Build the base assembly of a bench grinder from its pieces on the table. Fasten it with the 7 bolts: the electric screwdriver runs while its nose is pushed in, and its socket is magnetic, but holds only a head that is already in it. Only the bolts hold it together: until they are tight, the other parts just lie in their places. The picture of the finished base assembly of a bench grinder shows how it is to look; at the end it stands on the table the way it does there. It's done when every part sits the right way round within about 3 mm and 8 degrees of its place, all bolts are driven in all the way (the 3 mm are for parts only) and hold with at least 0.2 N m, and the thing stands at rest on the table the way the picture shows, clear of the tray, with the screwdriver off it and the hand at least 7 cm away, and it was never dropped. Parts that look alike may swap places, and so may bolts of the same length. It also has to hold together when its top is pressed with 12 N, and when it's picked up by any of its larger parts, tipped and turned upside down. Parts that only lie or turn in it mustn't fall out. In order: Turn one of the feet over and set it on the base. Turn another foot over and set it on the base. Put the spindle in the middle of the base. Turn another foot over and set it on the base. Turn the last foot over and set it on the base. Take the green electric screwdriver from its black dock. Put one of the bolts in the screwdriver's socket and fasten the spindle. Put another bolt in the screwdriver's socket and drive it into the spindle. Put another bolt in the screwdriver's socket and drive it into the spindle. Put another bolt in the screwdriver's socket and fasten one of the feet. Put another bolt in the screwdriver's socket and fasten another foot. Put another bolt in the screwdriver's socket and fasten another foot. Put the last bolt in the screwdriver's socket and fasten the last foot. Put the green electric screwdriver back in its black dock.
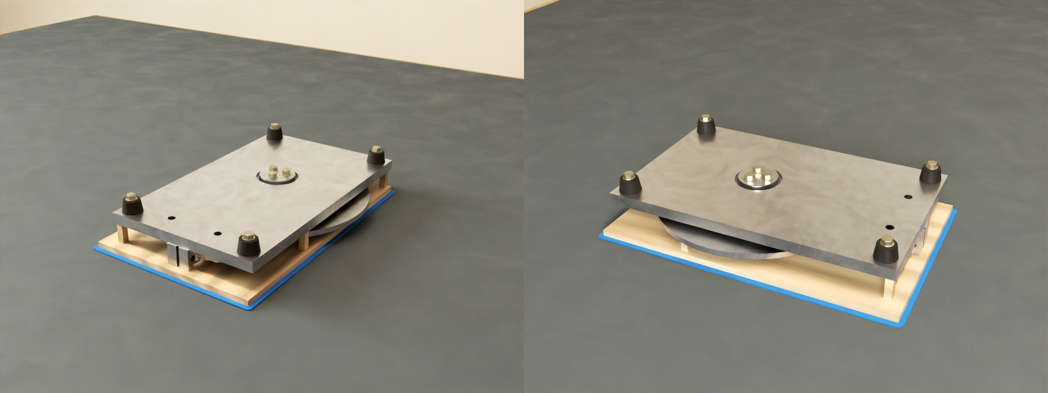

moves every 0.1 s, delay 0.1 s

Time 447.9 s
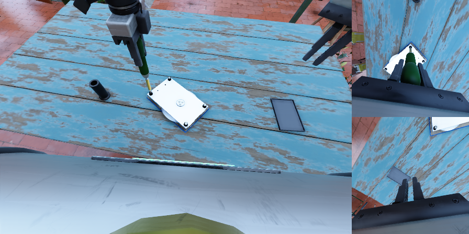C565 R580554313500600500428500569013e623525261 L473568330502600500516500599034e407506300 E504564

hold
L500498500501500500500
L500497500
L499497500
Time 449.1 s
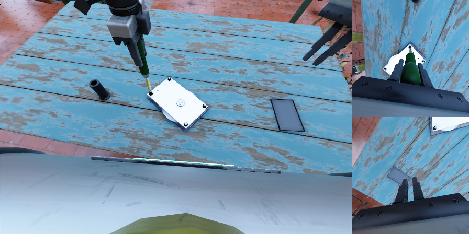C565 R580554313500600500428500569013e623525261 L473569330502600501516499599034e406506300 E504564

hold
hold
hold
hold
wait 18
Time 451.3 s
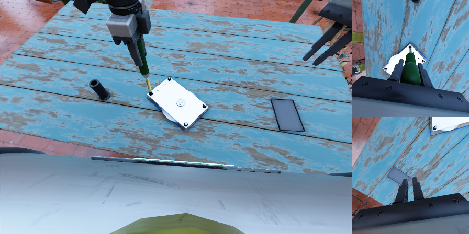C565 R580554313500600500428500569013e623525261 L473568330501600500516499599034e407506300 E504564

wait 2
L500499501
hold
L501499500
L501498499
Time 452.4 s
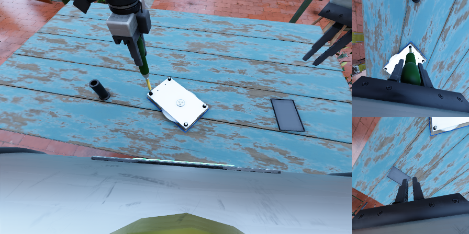C565 R580554312500600500428500569013e623525261 L473568329501600500516499599034e407506300 E504564

L499501500
L500502500
L500503499
L500505499
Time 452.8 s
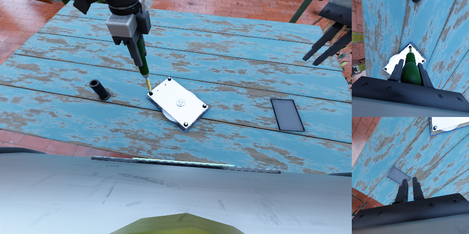C565 R580554313500600500428500569013e623525261 L473568330501600500516499599034e407507300 E504564

L500499500
hold
L501500500
hold
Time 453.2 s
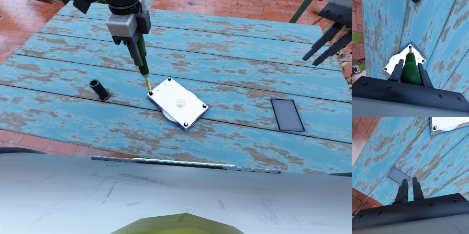C565 R580554312500600500428500569013e623525261 L473568329501600500516499599034e407507300 E504564

hold
hold
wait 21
L501499500
L501498500
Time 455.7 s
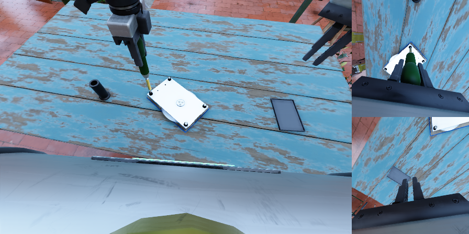C565 R580554313500600500428500569013e623525261 L473568329501600500516499599034e407507300 E504564

L500497500
L499497500
L499497500
hold
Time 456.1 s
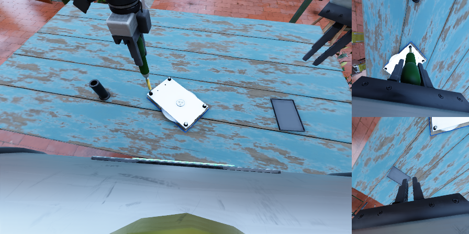C565 R580554312500600500428500569013e623525261 L473568329501600500516499599034e407506300 E504564

L499499500
L499501500
L500502500
L500503499
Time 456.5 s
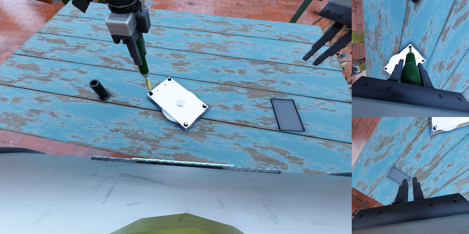C565 R580554313500600500428500569013e623525261 L473568329501600500516499599034e406506300 E504564

L501503499
L500505499
L500499500
hold
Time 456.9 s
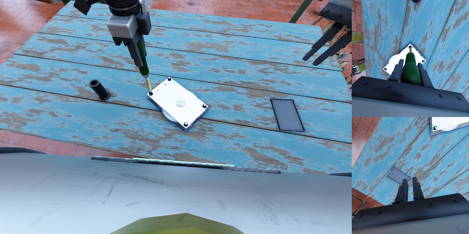C565 R580554313500600500428500569013e623525261 L473569329501600501516499599034e406507300 E504564

hold
hold
hold
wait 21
L501499500
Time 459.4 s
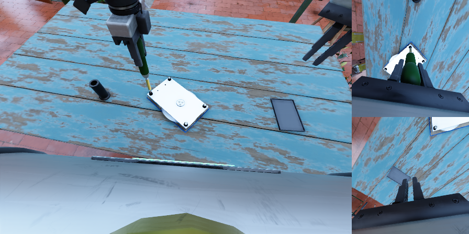C565 R580554313500600500428500569013e623525261 L473568329501600500516499599034e406507300 E504564

hold
hold
L499498500
L499497500
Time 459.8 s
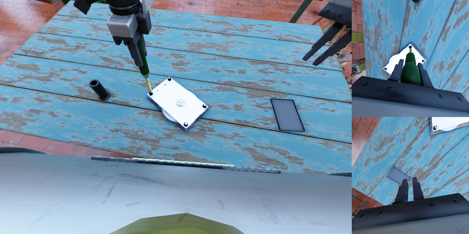C565 R580554312500600500428500569013e623525261 L473568329501600500516500599034e407507300 E504564

L499496499
L499497499
L499499500
L500501500
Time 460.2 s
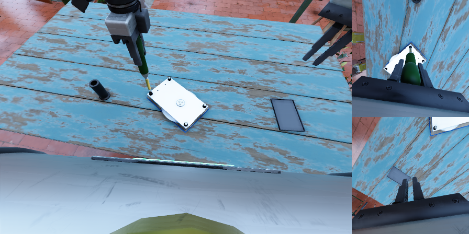C565 R580554313500600500428500569013e623525261 L473568329501600500516499599034e406507300 E504564

L500502500
L500502500
L500503500
L500504500
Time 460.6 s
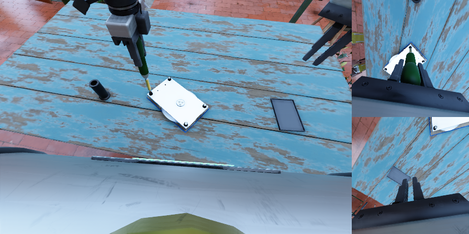C565 R580554313500600500428500569013e623525261 L473569329501600500516500599034e406507300 E504564

L500504499
L500503499
L500503499
L500503500
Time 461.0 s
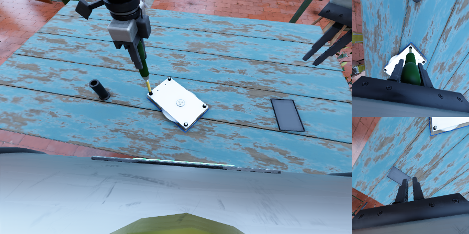C565 R580554313500600500428500569013e623525261 L473571329501600500516499599034e406508300 E504564

L500502500
L500502500
L500502500
L499503500
L500499500
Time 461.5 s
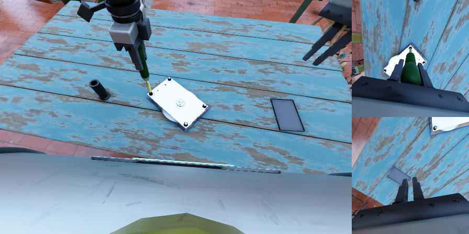C565 R580554313500600500428500569013e623525261 L473572329501600500516499599034e406509301 E504564

hold
hold
L500499500
hold
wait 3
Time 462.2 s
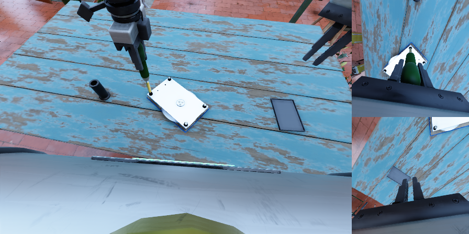C565 R580554312500600500428500569013e623525261 L473572329501600500516499599034e406509301 E504564

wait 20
L499500500
L499501500
L500502500
L500505500
L500506500
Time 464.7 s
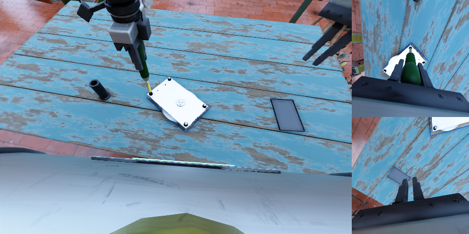C565 R580554313500600500428500569013e623525261 L473572329501600500516499599034e406509301 E504564

L500505500
hold
L500504500
hold
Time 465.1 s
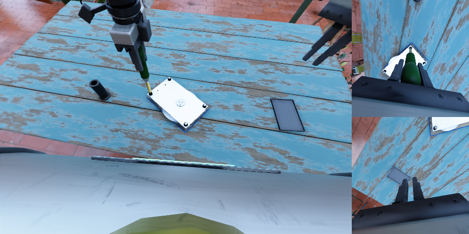C565 R580554313500600500428500569013e623525261 L473573329501600500516500599034e406509301 E504564

L500505500
hold
hold
hold
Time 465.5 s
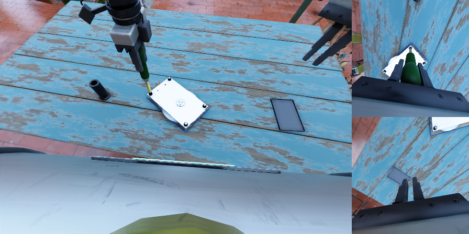C565 R580554313500600500428500569013e623525261 L473573329501600500516500599034e406509301 E504564

L501505501
hold
hold
L500504500
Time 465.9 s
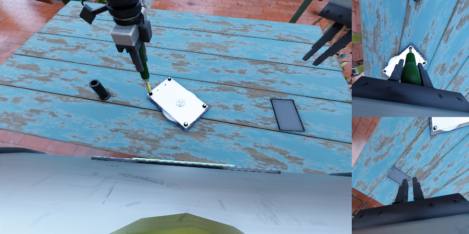C565 R580554313500600500428500569013e623525261 L473573329501600500516500599034e406510301 E504564

hold
L500505500
hold
hold
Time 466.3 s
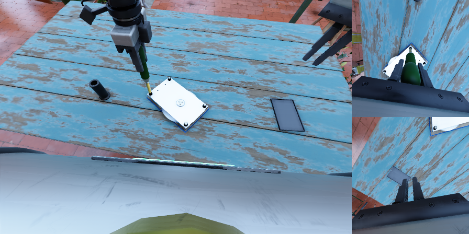C565 R580554313500600500428500569013e623525261 L473574329501600500516500599034e406510301 E504564

hold
hold
hold
L500505500
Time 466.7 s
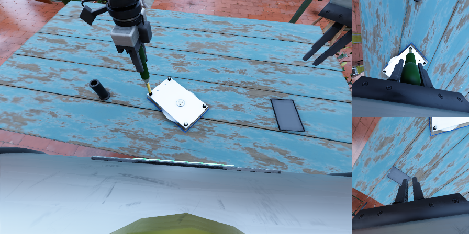C565 R580554313500600500428500569013e623525261 L473574329501600500516500599034e406510301 E504564

hold
hold
hold
L500505500
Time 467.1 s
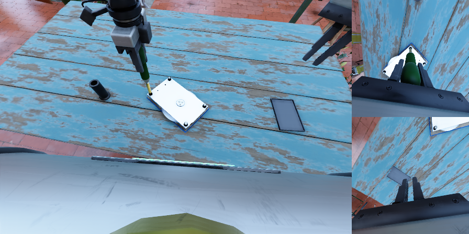C565 R580554313500600500428500569013e623525261 L473574329501600500516500599034e406510301 E504564

hold
hold
hold
L500505500
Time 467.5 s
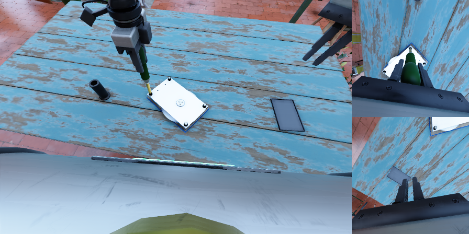C565 R580554313500600500428500569013e623525261 L473574329501600500516500599034e406510301 E504564

hold
hold
hold
hold
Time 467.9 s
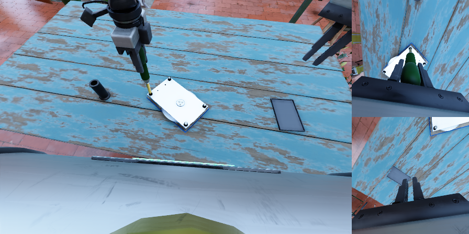C565 R580554313500600500428500569013e623525261 L473574329501600500516500599034e406510301 E504564

hold
hold
hold
hold
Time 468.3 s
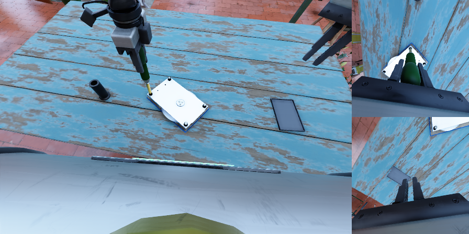C565 R580554313500600500428500569013e623525261 L473574329501600500516500599034e406510301 E504564

hold
L500505501
hold
hold
L500505500
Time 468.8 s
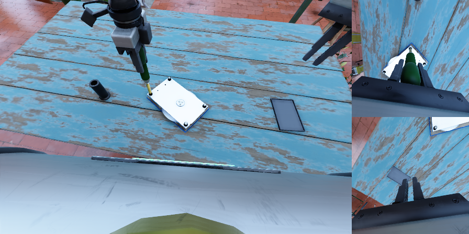C565 R580554313500600500428500569013e623525261 L473575329501600500516500599034e406510301 E504564

hold
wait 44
L500504501
L500502501
L500496500
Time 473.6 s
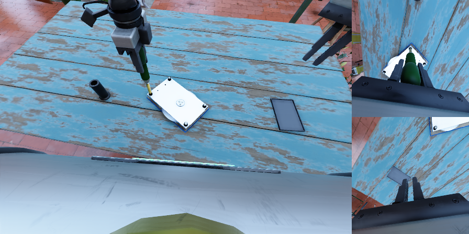C565 R580554313500600500428500569013e623525261 L473575329501600500516500599034e406510301 E504564

L499485500500503500500
L494475501500507500500
L482467502501513500500
L470469503500519500500
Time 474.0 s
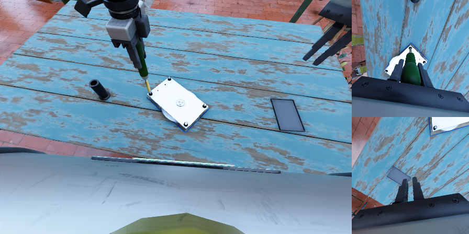C565 R580554312500600500428500569013e623525261 L470567329501600500523500597034e403507298 E504564

L461476503500523500500e474495479
L457482502500525500500
L455486500500527500500
L453487500500528500500
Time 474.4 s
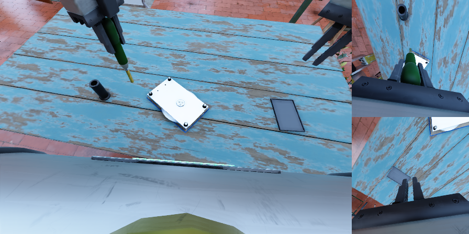C565 R580554313500600500428500569013e623525261 L456558330501600500551499586034e395507291 E504564

L452489501500527500500
L452491502500526501500e480505475
L452494503500524501500
L455497504500521500500
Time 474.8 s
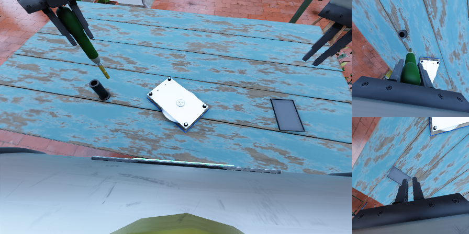C565 R580554312500600500428500569013e623525261 L432553331501600499584499555034e383510278 E504564

L466504503500516500500
L478509501500511500500
L490508501
L498506500500502500500
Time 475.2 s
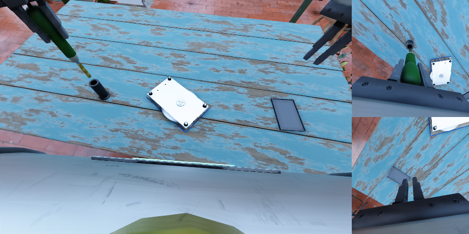C565 R580554313500600500428500569013e623525261 L420554332501600499593499537034e380513273 E504564

hold
hold
L500499500
hold
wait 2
